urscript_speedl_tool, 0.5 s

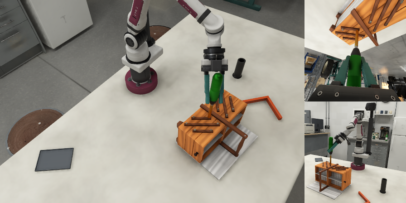R 174 638 512, -1 74 -68, 100 0 -1, 32. Camera 921, -5 78 63, 100 6 0

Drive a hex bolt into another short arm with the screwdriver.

speedl(in_tool([0.000, 0.000, 0.000, 0.00, 0.00, 0.00]), a=5)
rq_move(250)
